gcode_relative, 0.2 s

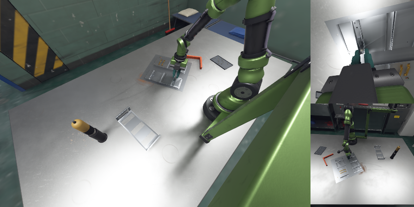R 340 -8 27, -1 2 -100, 89 45 0, 16. Camera 31 455 531, 39 -35 -85, -66 -75 0

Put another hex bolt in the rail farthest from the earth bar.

G91 G1 X0.6 Y-0.6 Z3.6
